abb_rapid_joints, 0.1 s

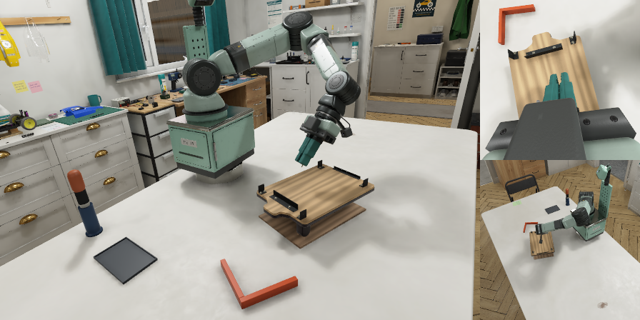R joints -54 70 -66 109 32 55 92, 397 -80 170, -26 -57 -78, -91 41 0, 6. Camera 717 -763 517, -57 71 -41, 80 59 -8
MoveAbsJ [-54.4,70.0,-66.0,109.0,31.6,54.5,92.3], vmax, fine, tool0;
g_MoveTo 6.0;

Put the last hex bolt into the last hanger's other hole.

MoveAbsJ [-49.2,67.2,-65.2,108.1,35.0,56.5,93.0], vmax, fine, tool0;
g_MoveTo 0.0;
